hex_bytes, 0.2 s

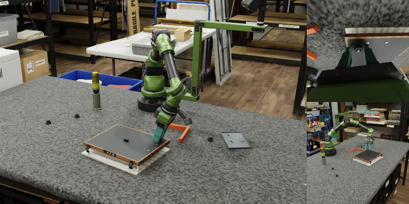R 25 663 1316, -32 94 13, -39 0 -92, 39. Camera 731, 0 36 93, 100 -1 0

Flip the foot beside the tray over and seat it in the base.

800800800800800800B65
